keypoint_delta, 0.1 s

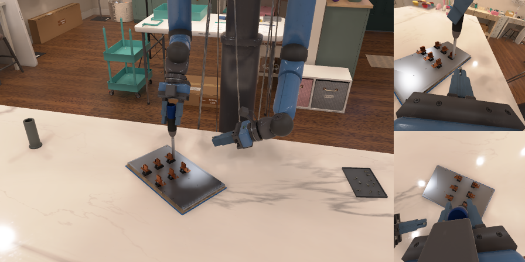R -85 569 1000, -10 86 -50, -97 2 24, 36. L 68 648 1002, -89 41 21, 23 0 97, 2. Camera 747, 0 52 85, 100 0 0

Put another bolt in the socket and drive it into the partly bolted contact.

R500499500466501508534500492 L500500500501500504499500496
